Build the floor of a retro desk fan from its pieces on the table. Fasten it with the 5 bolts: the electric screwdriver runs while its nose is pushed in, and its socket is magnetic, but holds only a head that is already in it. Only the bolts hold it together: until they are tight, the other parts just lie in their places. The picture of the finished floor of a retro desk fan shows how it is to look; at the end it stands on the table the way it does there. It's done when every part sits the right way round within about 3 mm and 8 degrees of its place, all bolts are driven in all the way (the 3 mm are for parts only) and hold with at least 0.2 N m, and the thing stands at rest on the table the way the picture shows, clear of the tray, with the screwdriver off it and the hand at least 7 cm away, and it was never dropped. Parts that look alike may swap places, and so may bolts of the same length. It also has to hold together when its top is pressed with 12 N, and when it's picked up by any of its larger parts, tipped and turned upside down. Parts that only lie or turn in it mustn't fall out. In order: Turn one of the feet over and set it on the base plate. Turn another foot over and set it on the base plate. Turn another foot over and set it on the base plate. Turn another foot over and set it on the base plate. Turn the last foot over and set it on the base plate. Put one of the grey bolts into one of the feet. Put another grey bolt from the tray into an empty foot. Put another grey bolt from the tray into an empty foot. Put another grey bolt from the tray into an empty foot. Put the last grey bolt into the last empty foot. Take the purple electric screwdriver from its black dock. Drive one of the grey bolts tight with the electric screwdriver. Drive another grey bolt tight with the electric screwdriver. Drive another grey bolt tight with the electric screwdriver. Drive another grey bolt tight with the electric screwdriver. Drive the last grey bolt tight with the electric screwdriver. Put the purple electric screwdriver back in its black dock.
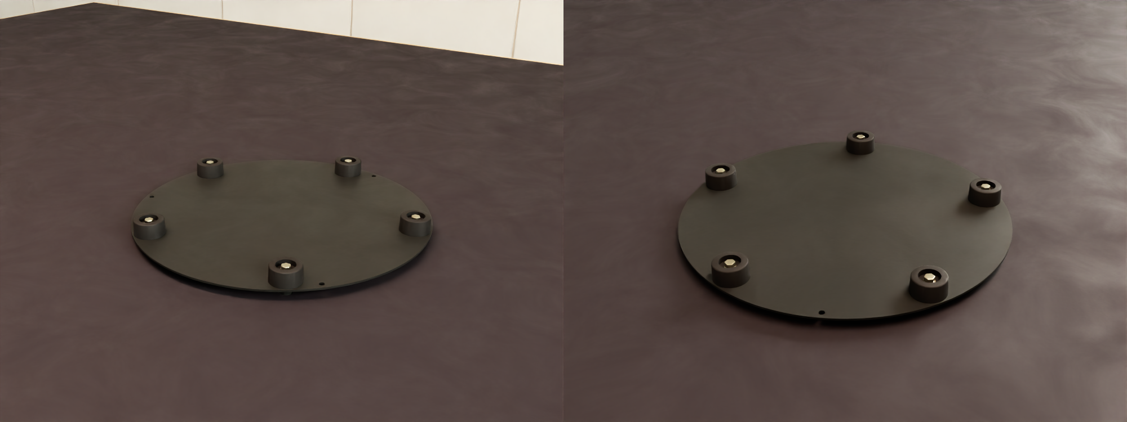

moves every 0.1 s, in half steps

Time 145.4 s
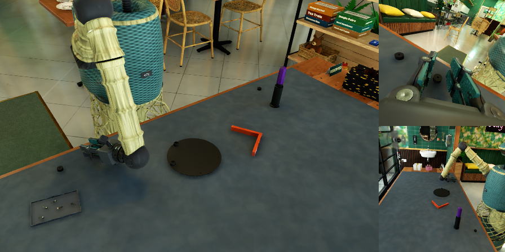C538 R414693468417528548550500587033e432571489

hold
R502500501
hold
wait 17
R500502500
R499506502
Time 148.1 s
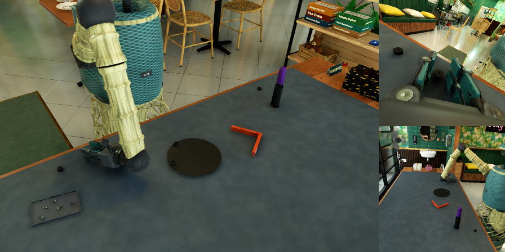C538 R414698468416528547549500587033e434574487

R499502502
R499500502500500500480
hold
hold
hold
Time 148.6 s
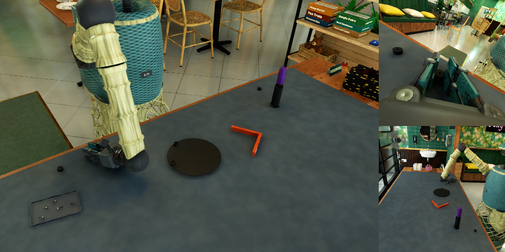C538 R414698468416528547549500587020e434574487

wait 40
R502496501498500499500
R504490501498500496500
R508482503493500486500
R514478505486500474500
R520478506477500463500
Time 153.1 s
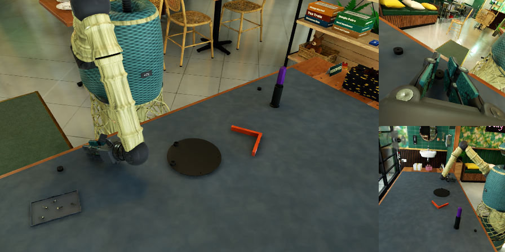C538 R416695469420539545549500587020e429567491

R526484508473500455500
R529490507473500450500e399428543
R529494507473500448500
R532498507473500448500
R533502505472500449500
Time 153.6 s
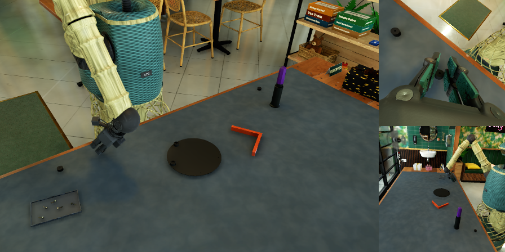C538 R424692471448580529549500587020e403548503

R533506505472502449500e393468536
R530510506472502449500
R530514506472500449500
R530518506473500450500
R525522505479500459500
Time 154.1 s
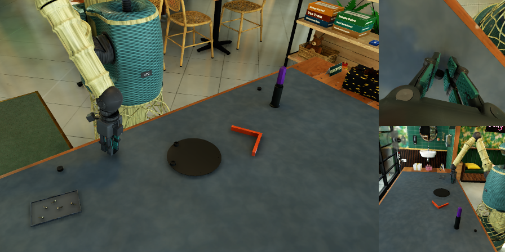C538 R433696472491599505549500587020e379542512

R518524502484500470500
R512518501490500483500
R504510501495500494500
hold
R500502500500500500514
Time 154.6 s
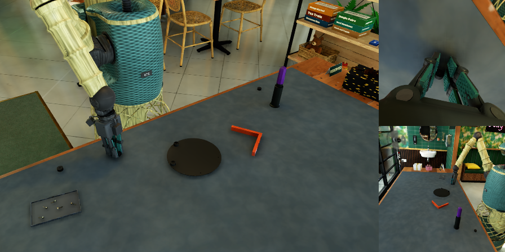C538 R435699472506600496549501587020e377542512

R500502500502500501512
hold
R500500500500500500500
hold
hold
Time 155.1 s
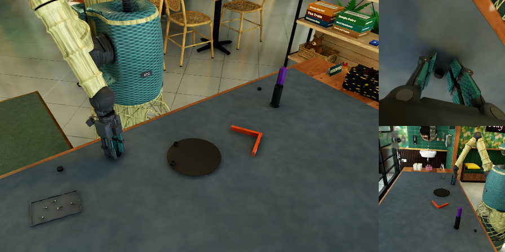C538 R435700472506600496549500587033e377542512

hold
hold
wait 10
R500498500504500508500
R503496499509500516500
R505492496515500527500e539510478
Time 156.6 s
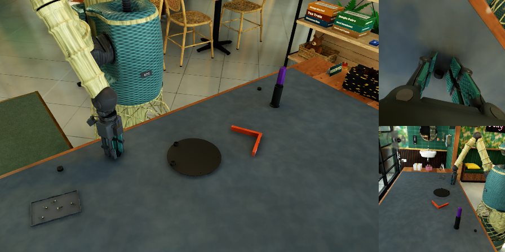C538 R435699472500600500549500587032e379543511

R505488496522500539500
R508488496526500547500
R512490496528500551500
R513490495528500551500e613540458
R511492495528500551500
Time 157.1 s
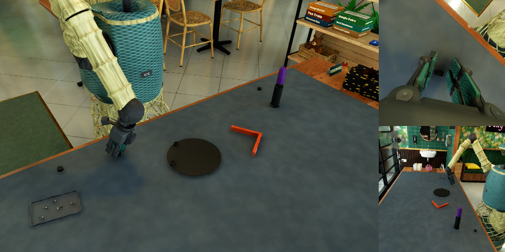C538 R438696471459589523549500587032e403549502

R509496494528500551500
R512498493530500552500
R513498495530500552500
R512500493528500551500
R511504495527500550500e598586470
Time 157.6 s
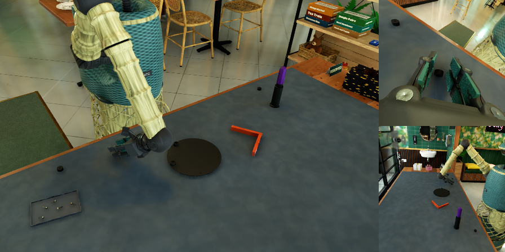C538 R441695469426551542549500587032e434566493

R511506495526500547500
R508506496521500536500
R504504498512498525500
R500500500505498513500
hold
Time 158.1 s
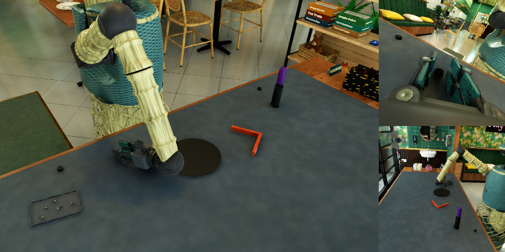C538 R442696468415521548549500587032e449582489

hold
hold
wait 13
R500500500
R500502500
hold
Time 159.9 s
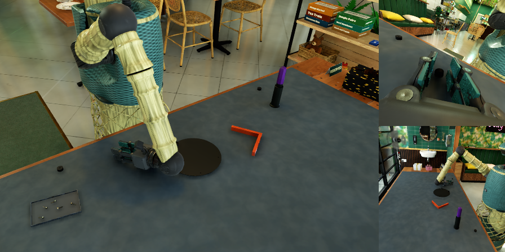C538 R442697468415521548549500587032e449582489

R499500502
R499500502500500500481
hold
hold
hold
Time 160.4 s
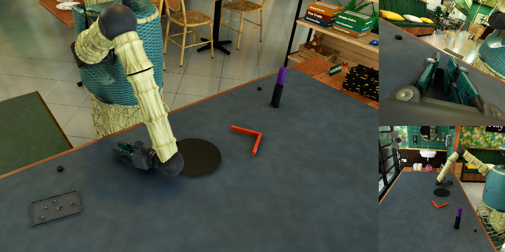C538 R442697468415521548549500587020e449582488

hold
R500500500500500500492
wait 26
R502498501
R502492501
R506486499499500497500
R515478496496500492500
R529470493491502484500
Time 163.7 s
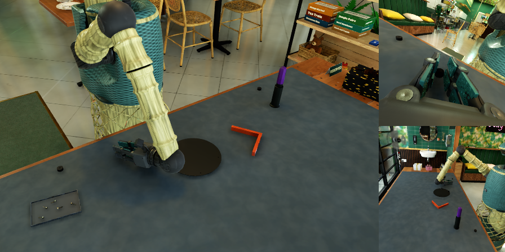C538 R444694468415524547549500587020e448579490

R548466489486502474500
R563468485480500465500e467448524
R576472481476500460500
R581478480476500457500
R581482480474502456500
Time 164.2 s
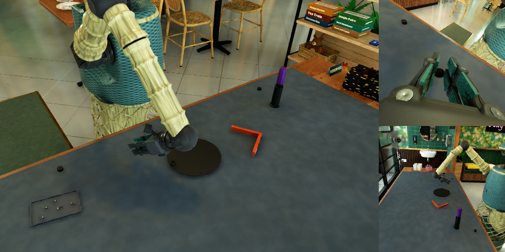C538 R462686463429558540549500587020e441566497

R581486480475502454500
R583492481475500454500
R583500481474500453500e462472510
R586508481474500453500
R585514478474500453500
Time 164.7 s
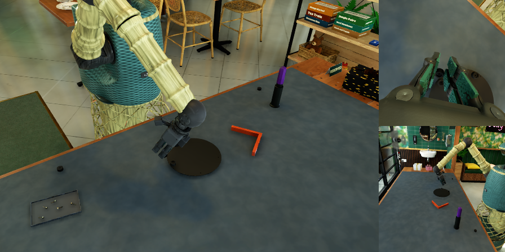C538 R485685458460589522549500587020e432558501

R585518478474502453500
R585520478475500454500
R582524478477500455500
R574530480479500459500
R557530483482500469500
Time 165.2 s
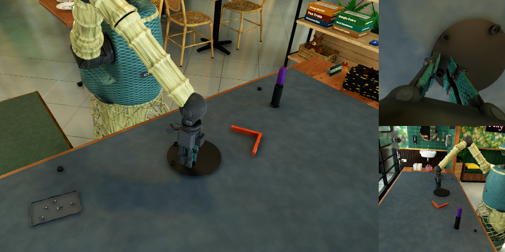C538 R507691452499600501549499587020e429557500

R540526491489500478500
R522522496492500487500
R508516498
R503508499499500497500
hold
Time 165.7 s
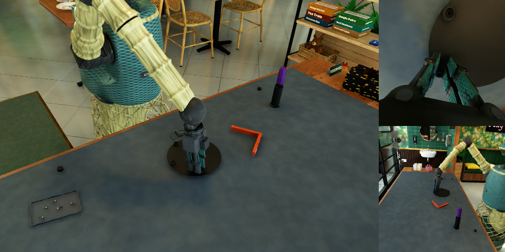C538 R514696450510599495549500587020e431559499

hold
hold
hold
hold
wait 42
R500502500
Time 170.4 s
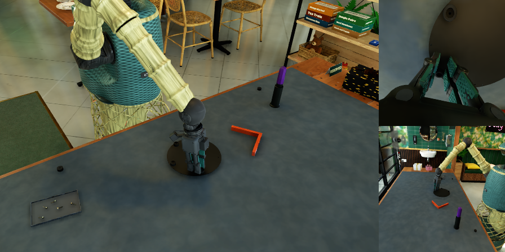C538 R513696450510599495549499587020e431559499

R500506500
R498508499
R498510499
R500508500
hold
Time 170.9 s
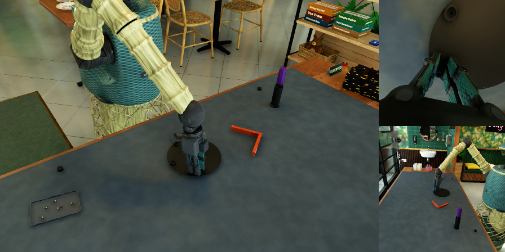C538 R513698450510599495549499587020e431560498

R500502500500500500515
R500502500500500500513
R500502500
hold
hold
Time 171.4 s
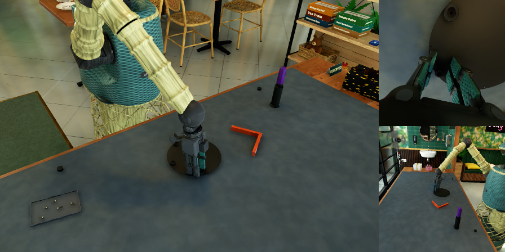C538 R513698450510599495549500587033e431559499

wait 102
R499496502
R497490501502500501500e489496498
R486480500502502504500
R472472498504502508500
R453466502507502514500
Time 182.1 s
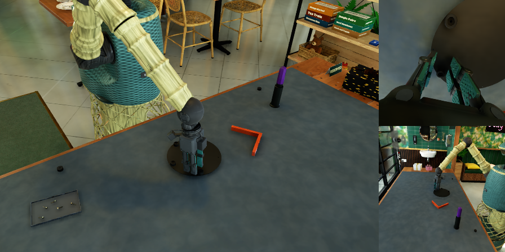C538 R510694450507600497550499587033e428558499

R434466501511504519500
R417470502515506525500
R408474500516506526503e468492498
R405476501517506528503
R403480500517506528496
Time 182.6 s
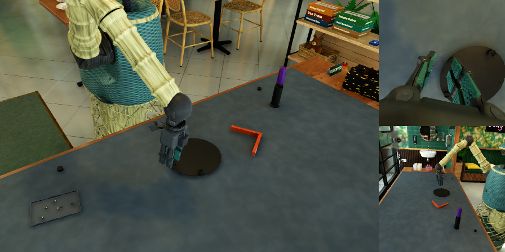C538 R487686450485598510554500584036e420554500

R405482501517506528500
R405484501520506528500
R405488501520506528500e485506487
R403492500519506530500
R405494501520506528500
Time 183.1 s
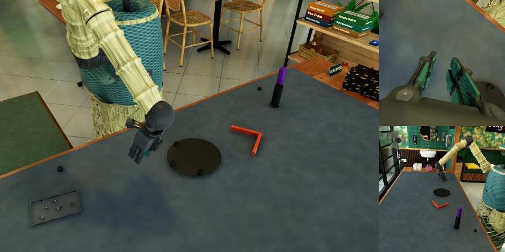C538 R461682450463589527559500581032e415554498

R407496502520506528500
R403502500520506528500
R400504498520506528500e492522476
R403506497521504526500
R405508498521504526500
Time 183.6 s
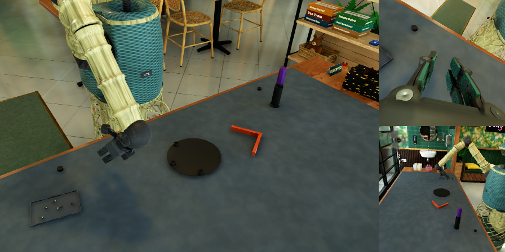C538 R434683450446571545563499577032e412559493

R407510498521506526500
R407514498521506526500
R403518497521504526500e495538465
R403520497519504525500
R405524498520504523500
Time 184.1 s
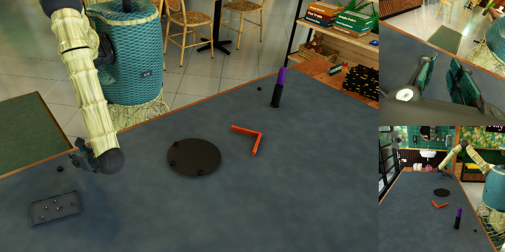C538 R411686449436549559567500574032e411568484

R413528499519504522500
R432526500516504518500
R450522500513502513500
R471516500506500509500e496526481
R487510501504500505500
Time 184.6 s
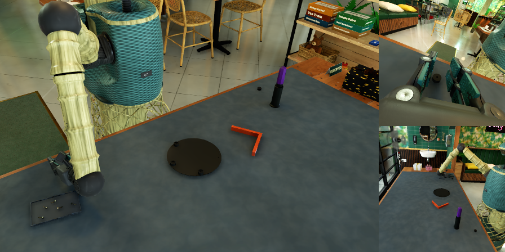C538 R392693449432528567570500571032e410578476

hold
hold
hold
hold
R500500500
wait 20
R502502501
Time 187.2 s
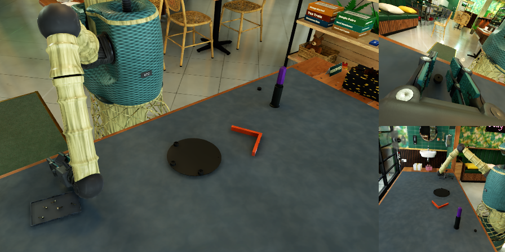C538 R391694449431527567570500571032e410579475

R502506501
R501510503
R499514502
R501514503
R502512501
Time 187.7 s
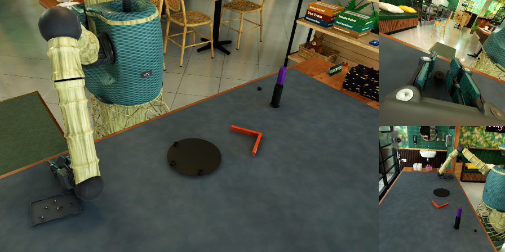C538 R391697449431527567570500571032e411581474

R502506501
hold
R502500501500500500481
hold
hold
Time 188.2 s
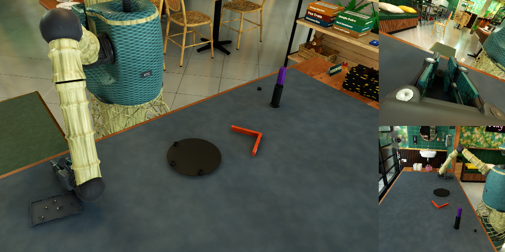C538 R391698449431527568570500571020e411582474

hold
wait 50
R499498502
R499494502
R502490501498500499500
R511480505493496493500
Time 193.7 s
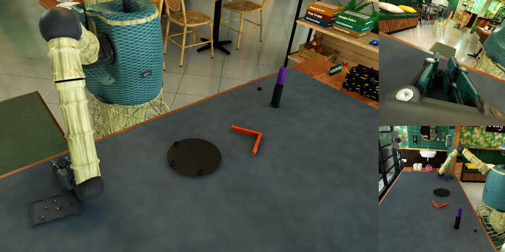C538 R391697449431528567570500571020e411581474

R522472510487492487500
R539470514479488478500
R552472516472486469500
R558478518471484464500e455422559
R560486519471482461500
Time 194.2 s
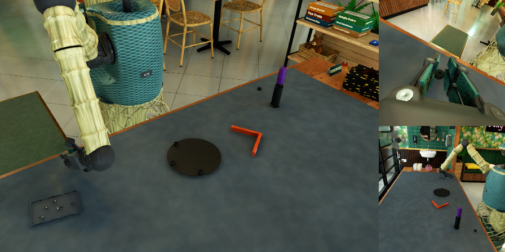C538 R402690453434555550561500579020e405562488

R559494516472482459500
R559496513473482458500
R556498514476482457500e424458545
R556502514477482455500
R556506514478482454500
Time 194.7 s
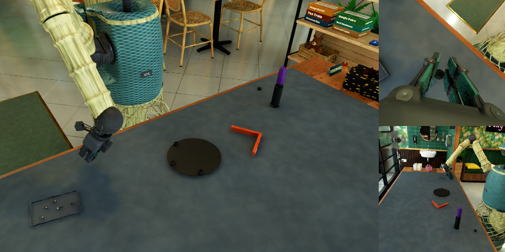C538 R418690457456587522545500589020e388549501

R558508515480482455500
R559514513481482453500
R560522512484482453500e418510503
R554526510486484457500
R546530507489486463500
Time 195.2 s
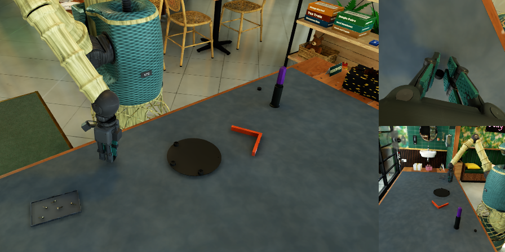C538 R434694460494600502530500595020e369549504

R531526504494490474500
R515522503496496485500
R506516502
R503508499
hold
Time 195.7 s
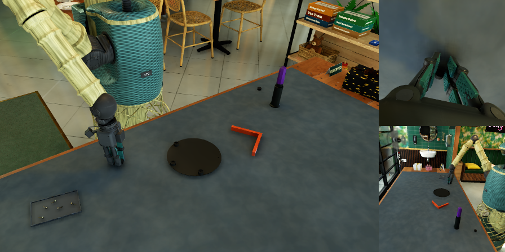C538 R439699461507600498526501597020e366552501

R498502499500500500515
R499500502500498500512
hold
R500500500500500500500
hold
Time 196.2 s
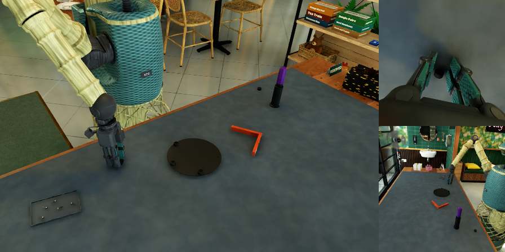C538 R439699461507600498525500597032e365552501

hold
hold
hold
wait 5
R502496501503500507500e509502497
R503494499504500515500
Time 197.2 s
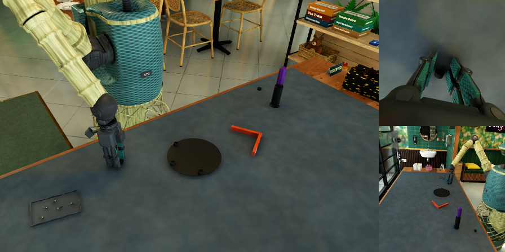C538 R439699460503600499525500597032e366552501

R506494499507500529500
R507490500511500544500
R510488500513500552500
R511488498513500555500e643508486
R511492498515500556500
